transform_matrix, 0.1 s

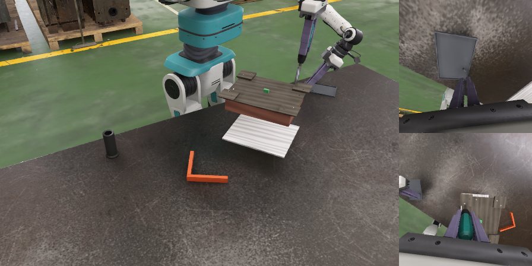R 529 -71 328, -2 -4 -100, 20 -98 3, 27. L 434 242 44, -40 -31 -86, 60 -80 1, 8. Base. Camera 1045 -1125 802, -56 58 -59, 72 69 0
right matrix: 0.979 0.201 -0.018 0.529 0.200 -0.979 -0.039 -0.071 -0.026 0.034 -0.999 0.328; gripper: 0.027
left matrix: 0.692 0.602 -0.398 0.434 0.519 -0.798 -0.306 0.242 -0.502 0.005 -0.865 0.044; gripper: 0.008
base: 0.000 0.000 0.000

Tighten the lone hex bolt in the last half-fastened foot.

right matrix: 0.808 0.589 -0.017 0.530 0.588 -0.808 -0.036 -0.071 -0.035 0.019 -0.999 0.329; gripper: 0.000
left matrix: 0.692 0.603 -0.398 0.434 0.519 -0.798 -0.306 0.242 -0.502 0.006 -0.865 0.044; gripper: 0.009
